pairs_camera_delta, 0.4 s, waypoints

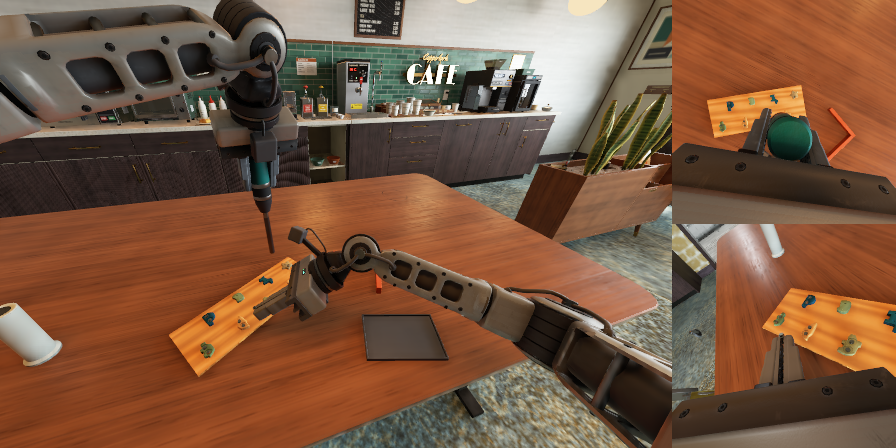R -132 156 423, -85 52 12, -8 -35 93, 2. L -136 -77 417, -21 59 78, 87 -26 43, 32. Base. Head -10 31. Camera 429, 0 -86 -51

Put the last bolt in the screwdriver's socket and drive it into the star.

R: position x=+25 y=-36 z=+31 rotation rx=+1.1 ry=-26.5 rz=+8.5 grip=+2 | L: position x=-2 y=+26 z=-45 rotation rx=+0.2 ry=-0.2 rz=-0.7 grip=-10 | base forward=+0 left=+0 turn_left=+0.0 | head pan=-0.4 tilt=+0.0
